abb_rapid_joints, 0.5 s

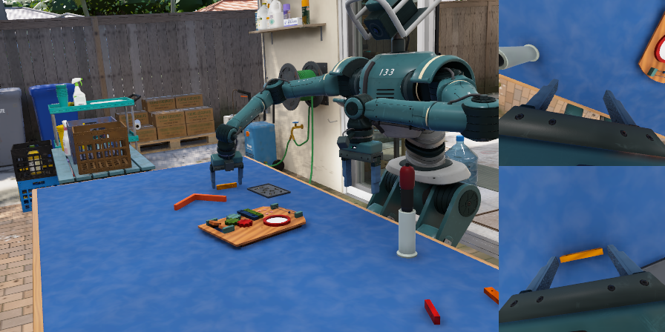R joints 83 59 -107 84 -106 77 128, 472 -444 23, -4 -30 -95, -99 11 1, 92. L joints 75 62 -78 133 -95 94 82, 331 221 142, 0 0 -100, 21 -98 0, 85. Torso joints 353. Base. Camera 1080 1294 520, -37 -90 -23, -92 39 -7
T_ROB_R: MoveAbsJ [83.0,58.9,-107.2,84.3,-106.4,77.0,127.5], vmax, fine, tool0;
T_ROB_R: g_MoveTo 92.1;
T_ROB_L: MoveAbsJ [75.5,62.3,-78.1,132.6,-95.4,93.8,81.7], vmax, fine, tool0;
T_ROB_L: g_MoveTo 85.4;
Set_torso [353.5];
Set_base [0.0,0.0,0.0];

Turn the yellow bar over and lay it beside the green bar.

T_ROB_R: MoveAbsJ [75.9,66.2,-97.3,72.5,-76.8,67.2,98.2], vmax, fine, tool0;
T_ROB_L: MoveAbsJ [74.9,62.2,-78.5,132.5,-96.3,93.3,81.7], vmax, fine, tool0;
Set_torso [358.3];
